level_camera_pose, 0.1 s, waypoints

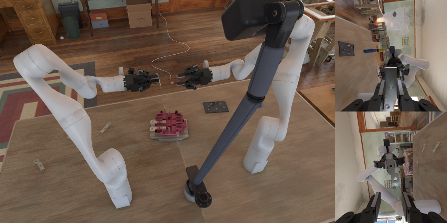R 59 651 860, -97 1 -25, 2 100 -6, 37. L -76 652 868, 97 5 25, 7 -100 -6, 19. Camera 989, -1 71 70, 100 1 0
R515663465403501475502600494037 L481663467597505525507400494019

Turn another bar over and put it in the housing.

R509663464403501475501600499037 L487661468597500526500400500014
